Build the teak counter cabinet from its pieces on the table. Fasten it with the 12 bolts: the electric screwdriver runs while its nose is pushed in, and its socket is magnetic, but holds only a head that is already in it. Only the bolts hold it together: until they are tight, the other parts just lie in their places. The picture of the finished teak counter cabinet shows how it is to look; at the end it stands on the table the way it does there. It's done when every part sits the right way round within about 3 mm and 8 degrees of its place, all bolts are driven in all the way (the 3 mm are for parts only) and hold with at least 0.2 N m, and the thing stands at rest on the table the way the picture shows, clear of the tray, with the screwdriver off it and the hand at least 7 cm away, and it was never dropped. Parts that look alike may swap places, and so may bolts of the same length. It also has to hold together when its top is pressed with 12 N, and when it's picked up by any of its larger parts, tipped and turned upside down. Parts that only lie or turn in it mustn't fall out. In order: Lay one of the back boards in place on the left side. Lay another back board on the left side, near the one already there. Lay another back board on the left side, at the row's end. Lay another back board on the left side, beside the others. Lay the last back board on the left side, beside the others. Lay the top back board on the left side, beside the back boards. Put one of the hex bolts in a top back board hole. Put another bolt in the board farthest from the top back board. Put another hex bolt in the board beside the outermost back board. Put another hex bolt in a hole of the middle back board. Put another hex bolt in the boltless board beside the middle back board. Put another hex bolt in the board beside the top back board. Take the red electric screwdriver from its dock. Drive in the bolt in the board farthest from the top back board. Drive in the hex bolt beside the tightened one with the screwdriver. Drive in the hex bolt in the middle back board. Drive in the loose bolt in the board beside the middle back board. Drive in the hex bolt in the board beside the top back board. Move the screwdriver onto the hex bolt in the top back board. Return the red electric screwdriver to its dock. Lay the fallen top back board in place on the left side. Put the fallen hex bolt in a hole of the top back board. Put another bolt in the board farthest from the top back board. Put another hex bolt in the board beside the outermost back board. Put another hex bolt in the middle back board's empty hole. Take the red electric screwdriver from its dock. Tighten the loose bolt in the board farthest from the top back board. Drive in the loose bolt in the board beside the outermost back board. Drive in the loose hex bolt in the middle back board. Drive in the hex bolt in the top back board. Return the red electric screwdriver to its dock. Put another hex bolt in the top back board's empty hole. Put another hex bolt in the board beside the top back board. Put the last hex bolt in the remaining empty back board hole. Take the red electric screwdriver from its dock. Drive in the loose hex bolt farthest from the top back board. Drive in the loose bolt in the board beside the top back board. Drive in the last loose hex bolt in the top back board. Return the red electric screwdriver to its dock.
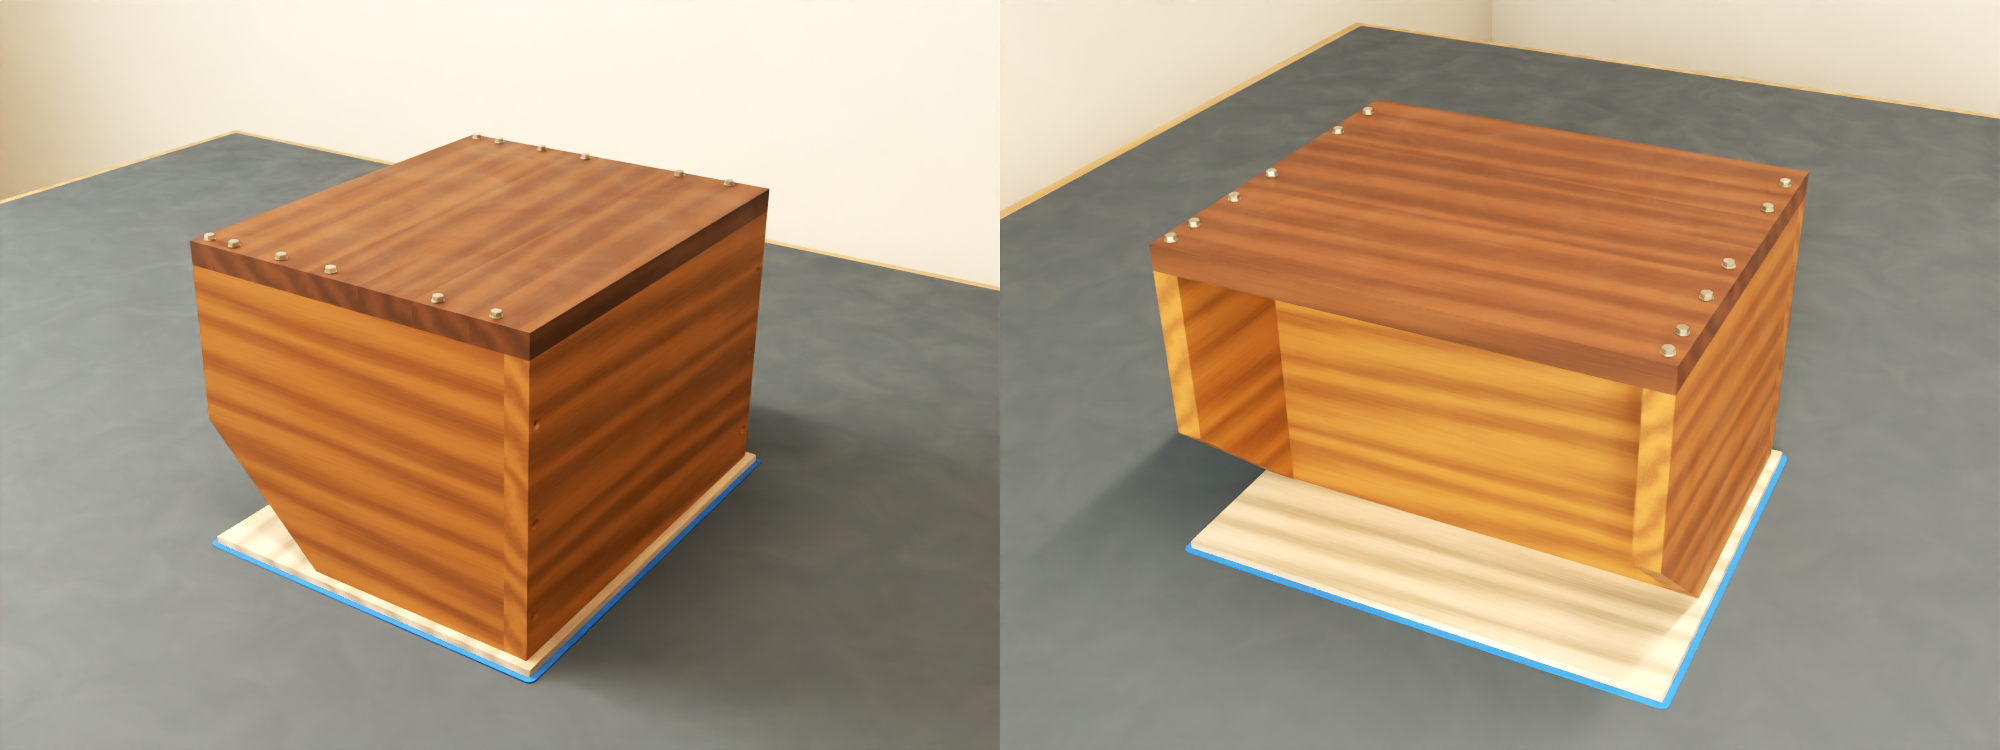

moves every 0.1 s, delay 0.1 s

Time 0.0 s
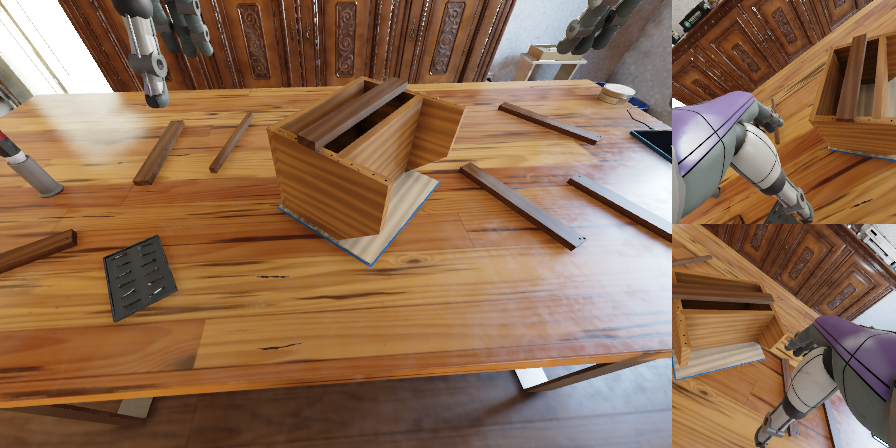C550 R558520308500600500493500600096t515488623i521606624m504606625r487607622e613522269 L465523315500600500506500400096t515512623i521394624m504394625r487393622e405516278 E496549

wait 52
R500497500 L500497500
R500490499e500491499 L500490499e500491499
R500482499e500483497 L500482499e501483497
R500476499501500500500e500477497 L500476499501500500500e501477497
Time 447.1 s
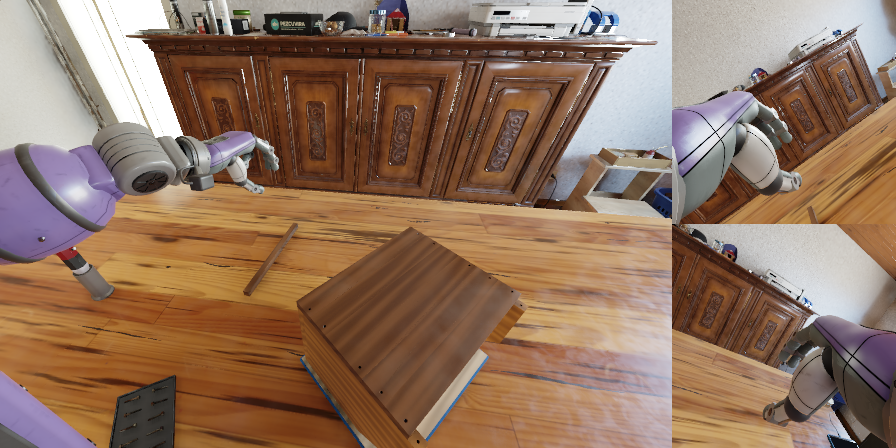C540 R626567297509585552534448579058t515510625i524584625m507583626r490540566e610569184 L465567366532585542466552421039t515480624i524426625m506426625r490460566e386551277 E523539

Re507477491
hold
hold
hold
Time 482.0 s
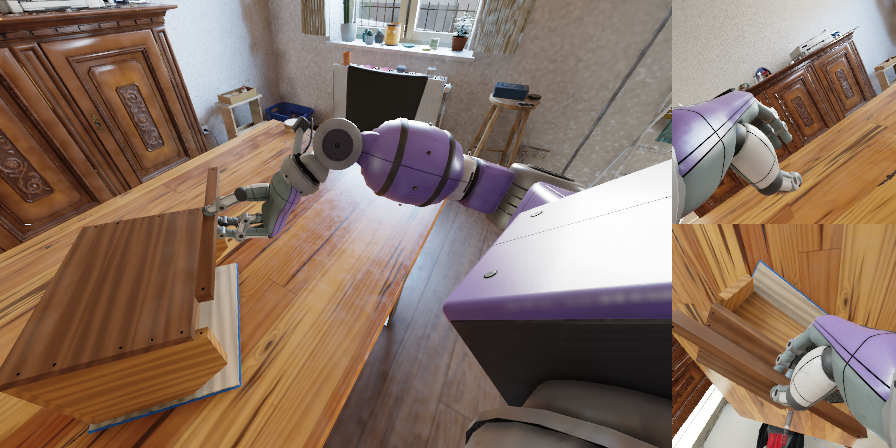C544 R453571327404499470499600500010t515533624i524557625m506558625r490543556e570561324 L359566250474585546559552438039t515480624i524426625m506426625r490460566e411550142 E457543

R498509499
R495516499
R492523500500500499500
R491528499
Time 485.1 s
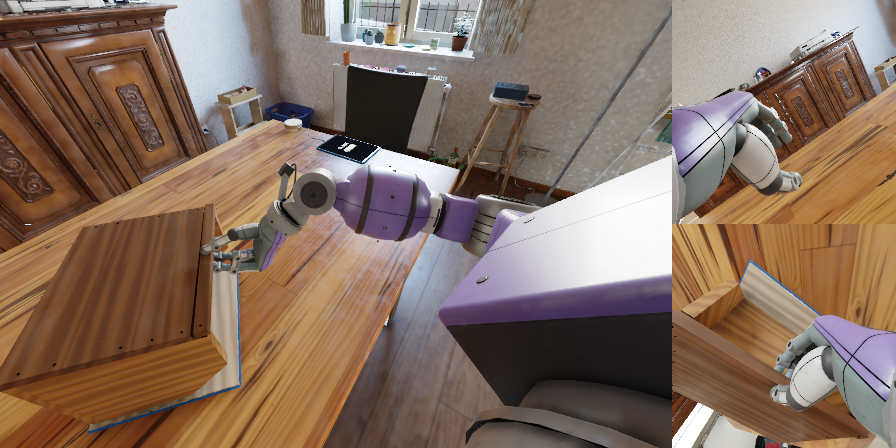C544 R446591325405501470501600499010t515533624i524557625m506558625r490543556e563571321 L359566250474585546559552438039t515480624i524426625m506426625r490460566e411550142 E457543

hold
Rt502517494
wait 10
R499501500
R499501499
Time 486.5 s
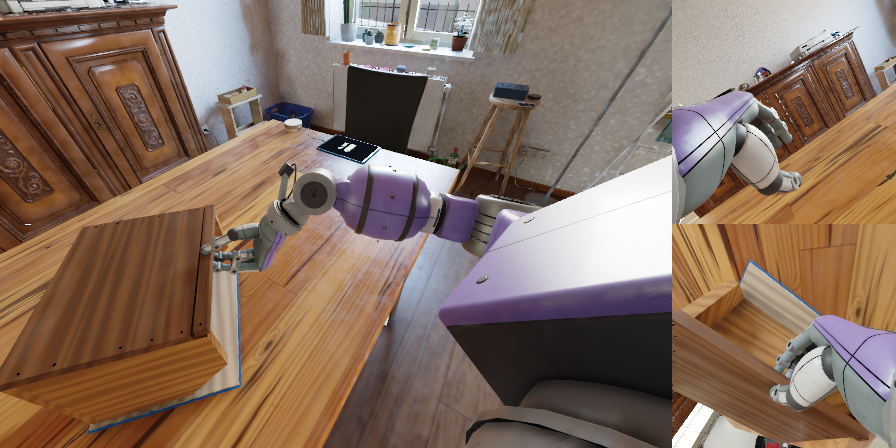C544 R445592325405501470501600499010t515533624i524558625m506558625r490543556e563572321 L359566250474585546559552438039t515480624i524426625m506426625r490460566e411550142 E457543

R498501499
R498502499
hold
hold
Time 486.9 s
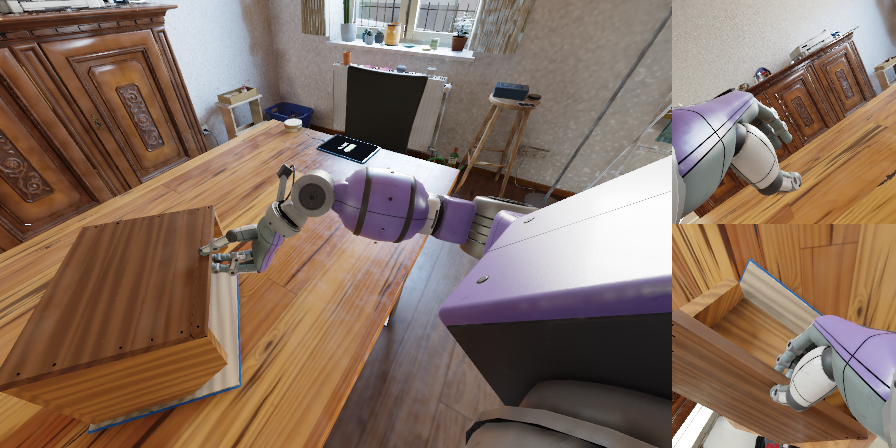C544 R445592325405501470501600499010t515533624i524558625m506558625r490543556e562572321 L359566250474585546559552438039t515480624i524426625m506426625r490460566e411550142 E457543

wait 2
R499500500t501517495
hold
R500500500
Rt502516494i498491497m500491496
hold
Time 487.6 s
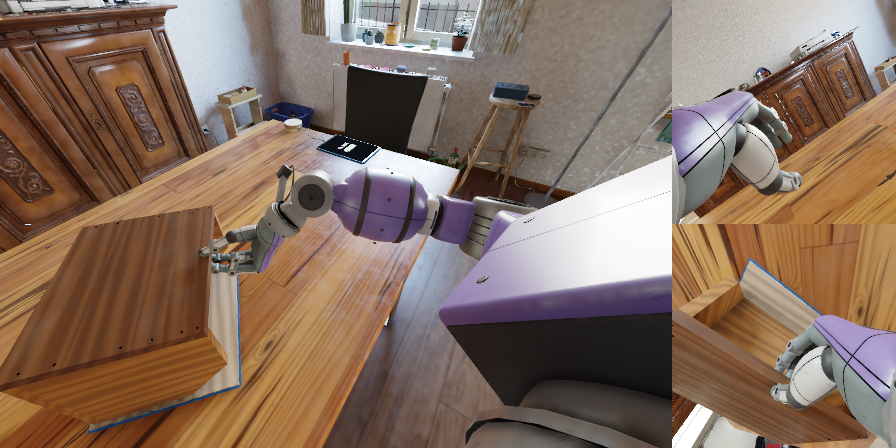C544 R445592325405501470501600499007t515534624i524556625m506557625r490543556e562572321 L359566250474585546559552438039t515480624i524426625m506426625r490460566e411550142 E457543

hold
Rm499491496
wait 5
Rt501516495
hold
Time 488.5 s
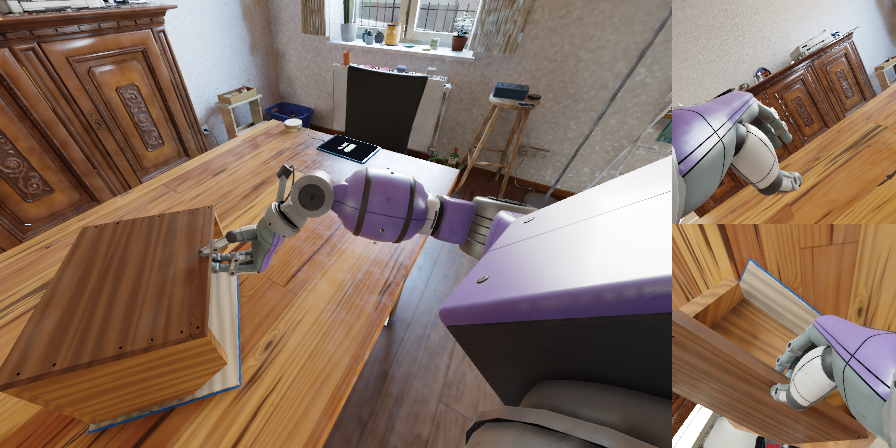C544 R445592325405501470501600499007t515534624i524556625m507556625r490543556e562572321 L359566250474585546559552438039t515480624i524426625m506426625r490460566e411550142 E457543

hold
hold
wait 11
Rt501509497i499495498m499495498
Rt500501500i500499500m500499500
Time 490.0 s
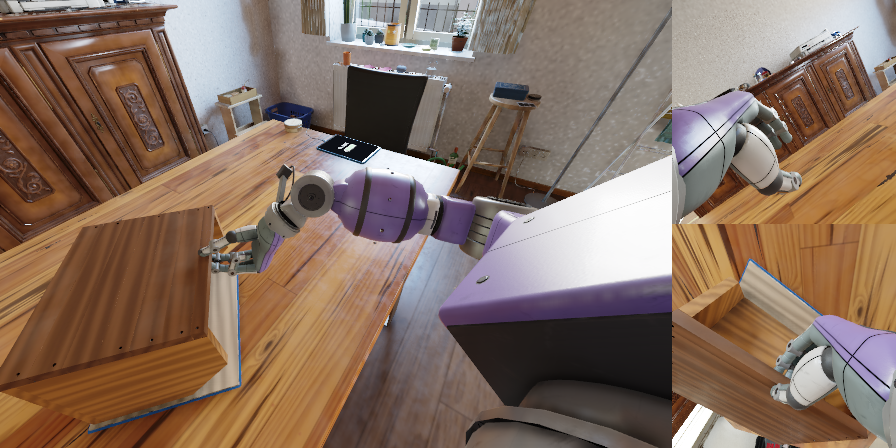C544 R445592325405501470501600499007t515534624i524556625m507556625r490543556e562572321 L359566250474585546559552438039t515480624i524426625m506426625r490460566e411550142 E457543

Rt500499500i500501500m500501500
Rt500499500i500502500m500502500
Rt500498500i500502500m500502500
Rt500498500i500503500m500503500
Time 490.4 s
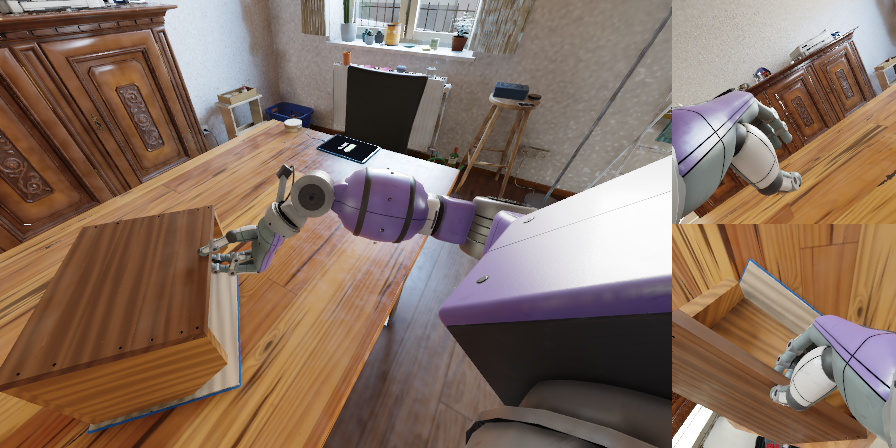C544 R445592325405501470501600499012t515532624i524558626m506559626r490543556e562572321 L359566250474585546559552438039t515480624i524426625m506426625r490460566e411550142 E457543

Rt500493500i500509500m500509500r500499504
Ri500510500m500510500r500498506
Rr500498508
hold
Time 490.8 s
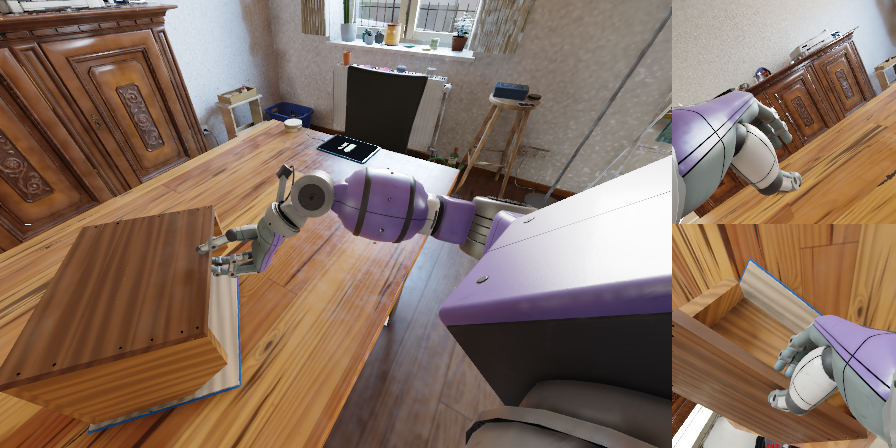C544 R445592325405501470501600499027t515526624i524567626m506568626r490541560e562572321 L359566250474585546559552438039t515480624i524426625m506426625r490460566e411550142 E457543

Rr500500504
Rr500500502
hold
Rr500500501
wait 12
R501500500
R503500501
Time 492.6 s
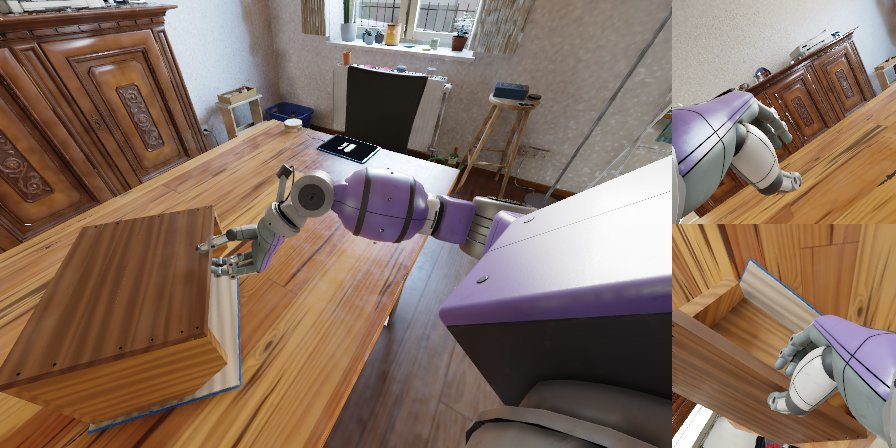C544 R445592325405501470501600499030t515524624i524569626m506569626r490541566e562572321 L359566250474585546559552438039t515480624i524426625m506426625r490460566e411550142 E457543

R507500502
R511500503
R512501503
R509504502
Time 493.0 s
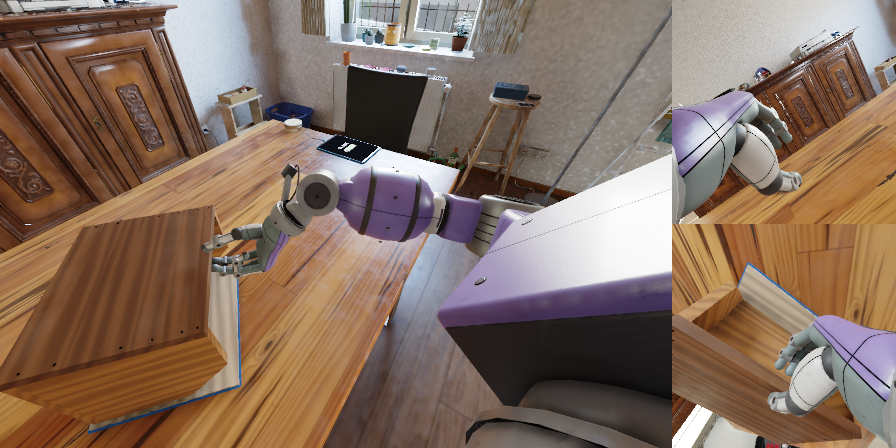C544 R448592326405501470501600499030t515524624i524569626m506569626r490541566e565571321 L359566250474585546559552438039t515480624i524426625m506426625r490460566e411550142 E457543

R505506501
R501508500
R499509500
R498507500
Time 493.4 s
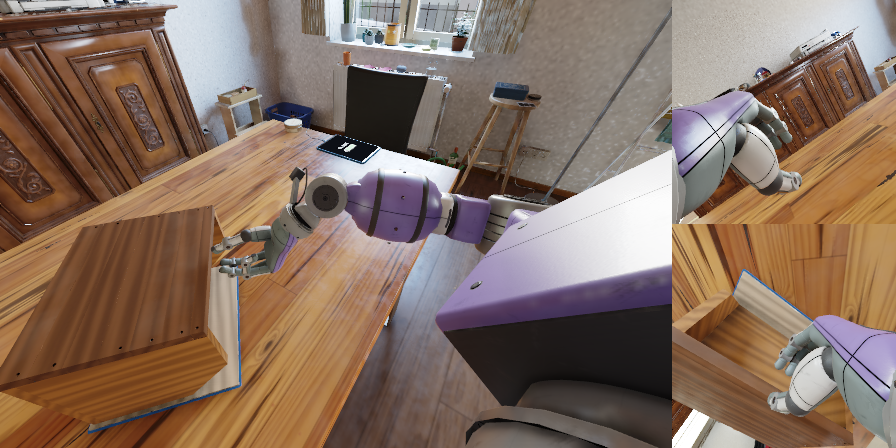C544 R450595326405501470501600499030t515524624i524569626m506569626r490541566e567571320 L359566250474585546559552438039t515480624i524426625m506426625r490460566e411550142 E457543

R498505500
R498502499
R498501499
R498500499
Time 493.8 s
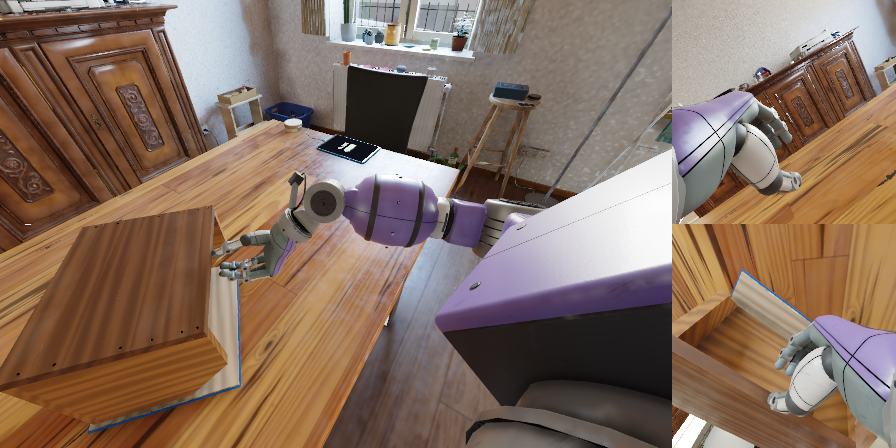C544 R449597326405501470501600499030t515524624i524569626m506569626r490541566e566572320 L359566250474585546559552438039t515480624i524426625m506426625r490460566e411550142 E457543

hold
R501500500
R503500501
R507498502
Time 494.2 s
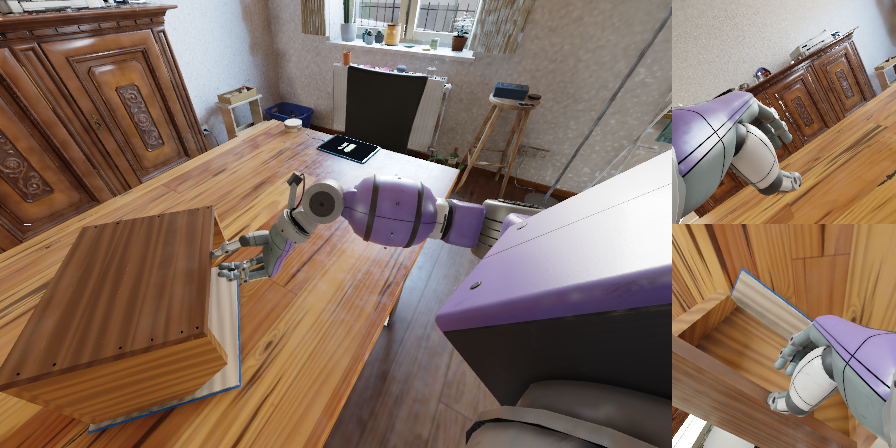C544 R449597326405501470501600499030t515524624i524569626m506569626r490541566e566572320 L359566250474585546559552438039t515480624i524426625m506426625r490460566e411550142 E457543

R511494503
R514487505
R515483505
R512486503
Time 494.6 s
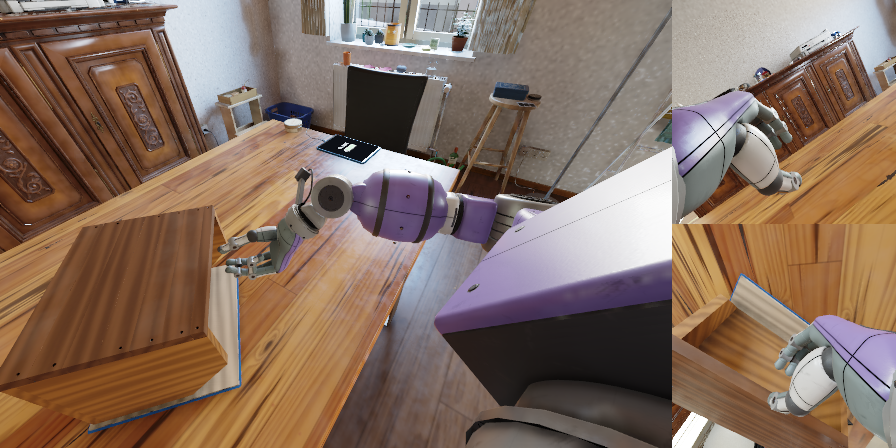C544 R453594328405501470501600499030t515524624i524569626m506569626r490541566e570569320 L359566250474585546559552438039t515480624i524426625m506426625r490460566e411550142 E457543

R508490502
R503495501
hold
hold
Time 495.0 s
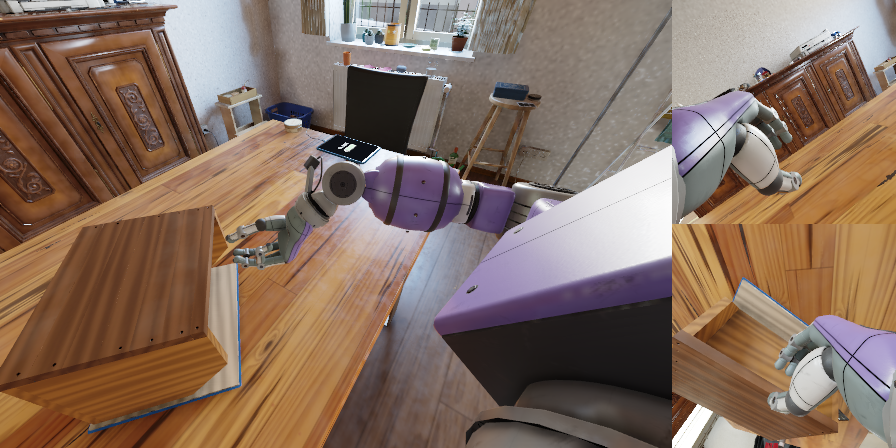C544 R457589328405501470502600499030t515524624i524569626m506569626r490541566e574565320 L359566250474585546559552438039t515480624i524426625m506426625r490460566e410550142 E457543

hold
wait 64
R500498500
R500493500
R500485500
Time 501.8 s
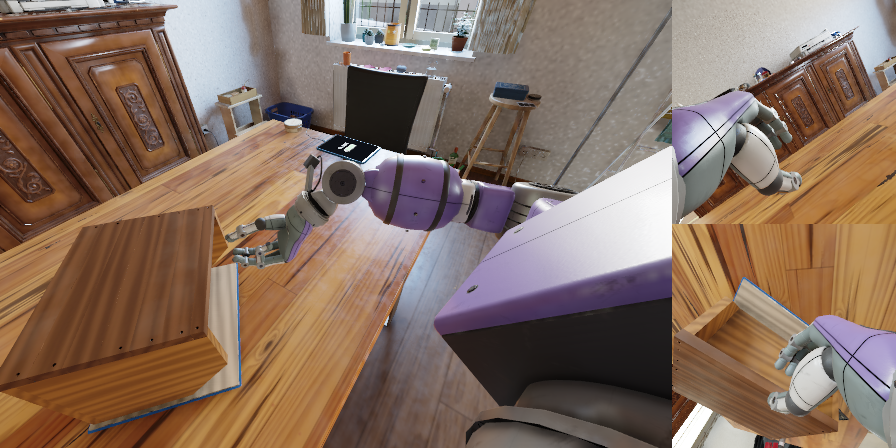C544 R457589328405501470501600499030t515524624i524569626m506569626r490541566e574565320 L359566250474585546559552438039t515480624i524426625m506426625r490460566e411550142 E457543

R500477500
R500476500
R500481500
R500488500
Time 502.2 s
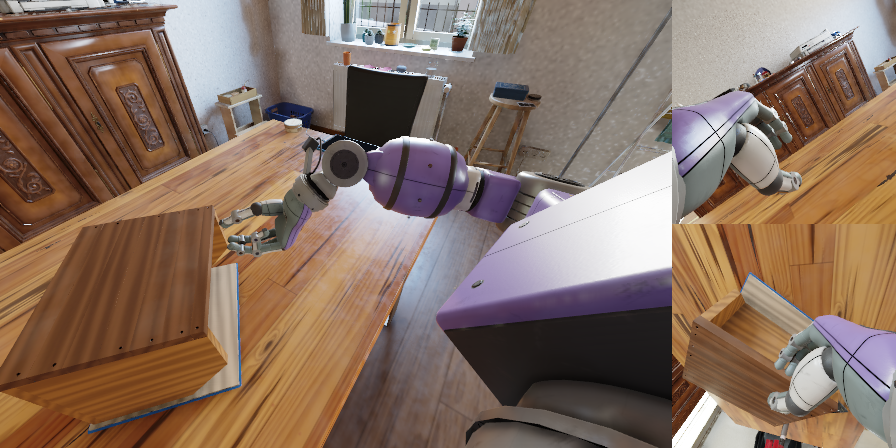C544 R457580328405501470501600500030t515524624i524569626m506569626r490541566e574562321 L359566250474585546559552438039t515480624i524426625m506426625r490460566e411550142 E457543

R500495500
hold
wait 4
Lt500503501i499495501m500504498
Lt500513502i497485502m499517487
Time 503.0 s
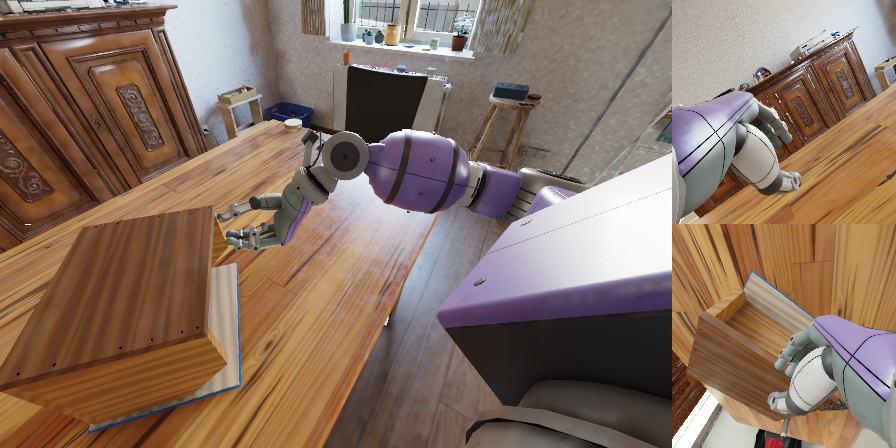C544 R457577328405501470501600499030t515524624i524569626m506569626r490541566e573561322 L359566250474585546559552438039t515480624i524426625m506426625r490460566e411550142 E457543

Lt500523500i494476500m499529467
Lt500526498i493478498m500524459
Lt500520497i494483496m501512465
hold
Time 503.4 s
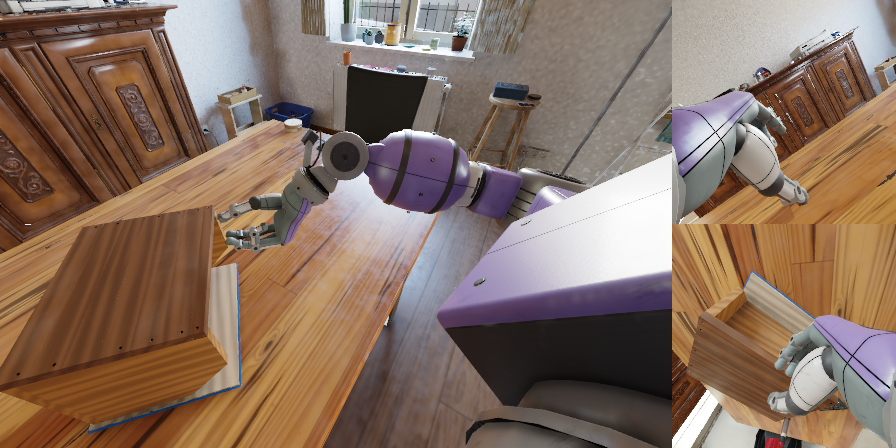C544 R457578328405501470501600499030t515524624i524569626m506569626r490541566e574561322 L359566250474585546559552438058t515502625i518403626m505454593r490460566e411550142 E457543

Li499496499m501500492
hold
hold
hold
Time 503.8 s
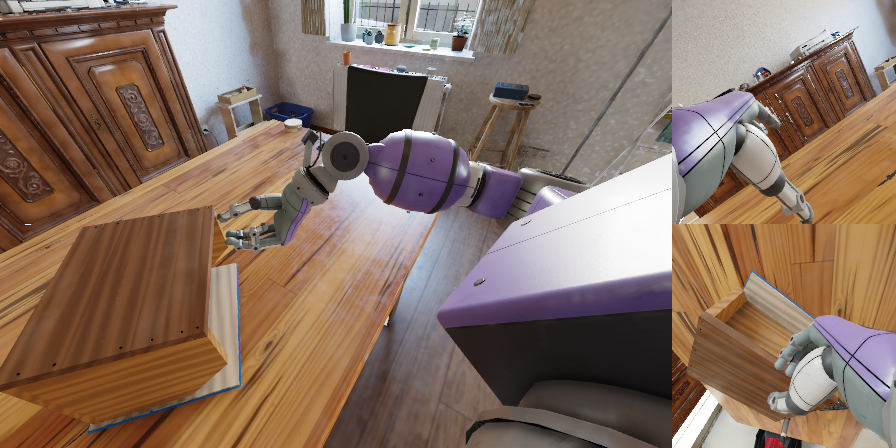C544 R457578328405501470501600499030t515524624i524569626m506569626r490541566e574561322 L359566250474585546559552438072t515513623i515394623m506457574r490460566e411550142 E457543

Rt500497501i499505501m500497498
Rt500487502i498516502m499484488
Rt500474501i495526501m499478472
Rt501470499i494528498m500479457
Rt500476497i494521496m501489466
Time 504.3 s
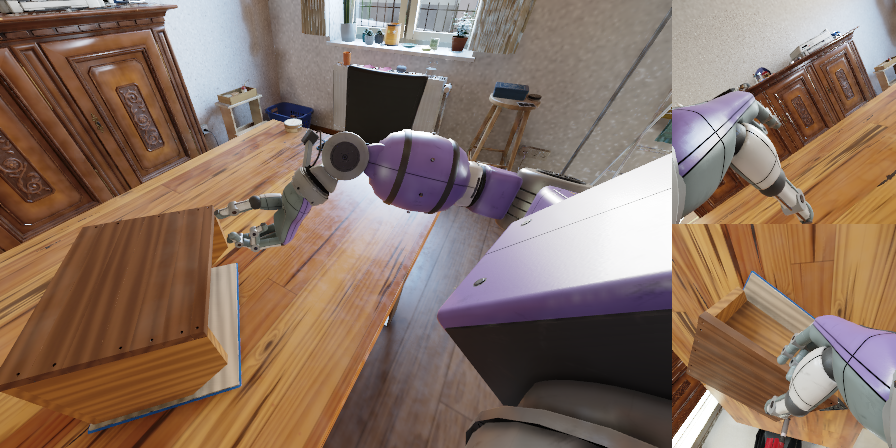C544 R457577328405501470501600499042t515512626i522585628m505553612r490541566e574561322 L359566250474585546559552438072t515513623i515394624m507456574r490460566e411550142 E457543

Rt500487497
Rm500499494
Rm500501496
Ri499500500
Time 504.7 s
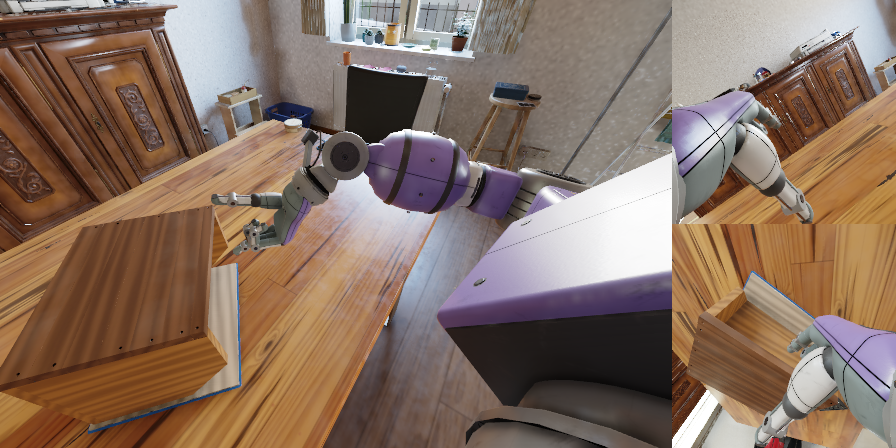C544 R457578328405501470501600499071t515488623i516606624m506542577r490541566e573561322 L359566250474585546559552438072t515513623i515394624m507456574r490460566e411550142 E457543

Rm500501498
hold
R500499500
R500495500
R500490500
R500484500
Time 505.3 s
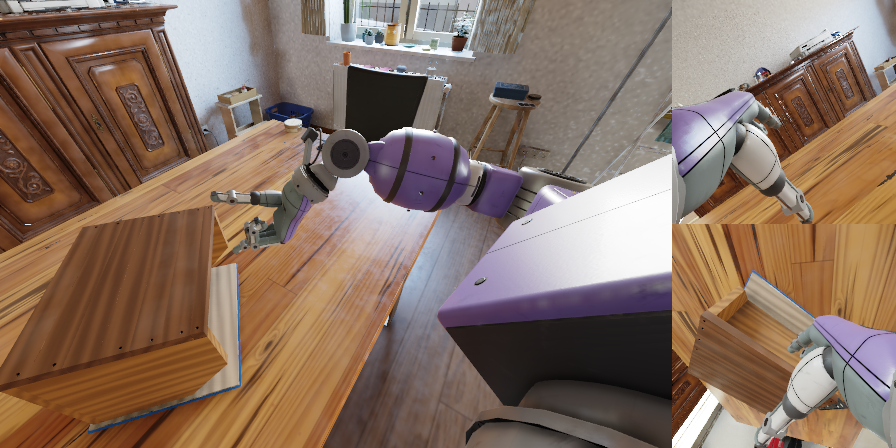C544 R457576328405501470501600499072t515488623i515605624m506544575r490541566e573561322 L359566250474585546559552438072t515513623i515394624m507456574r490460566e411550142 E457543

R500478500
R500475500
R500477500
R500482500
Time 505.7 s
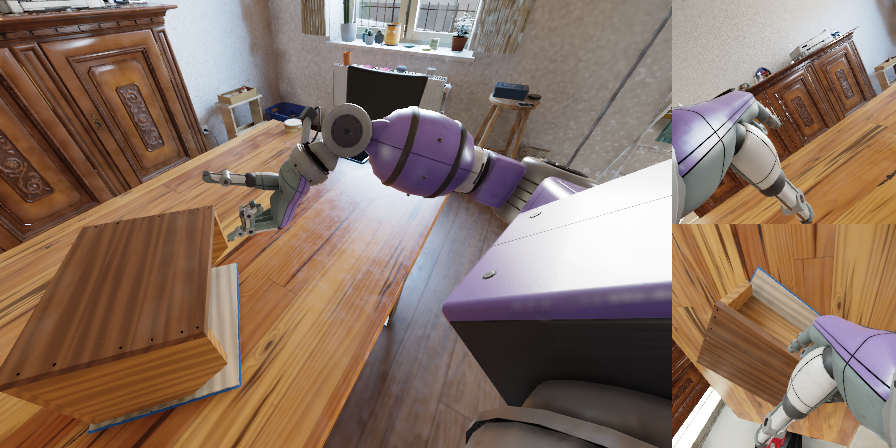C544 R457567328405501470501600500072t515488623i515605624m506544575r490541566e573558324 L359566250474585546559552438072t515513623i515394624m507456574r490460566e411550142 E457543

R500489500
hold
hold
hold
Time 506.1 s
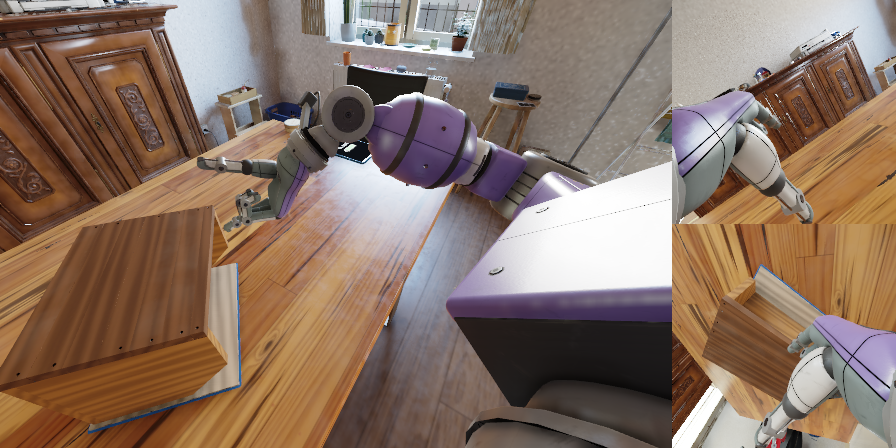C544 R457563328405501470501600499072t515488623i515605624m506544575r490541566e572557325 L359566250474585546559552438072t515513623i515394624m507456574r490460566e411550142 E457543

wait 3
B499498503
B498494509
B496488516
B494483523
